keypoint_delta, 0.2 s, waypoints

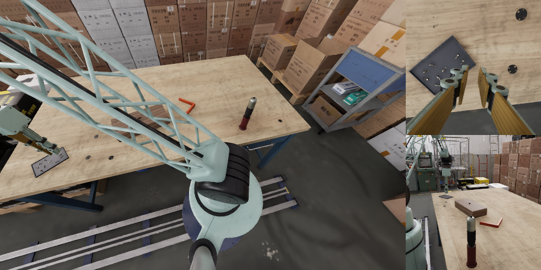R -732 578 312, 8 99 -6, 100 -8 3, 22. Base. Camera 668, 0 82 57, 100 0 0

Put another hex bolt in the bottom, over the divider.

R473515496469494483467502460 B500500500
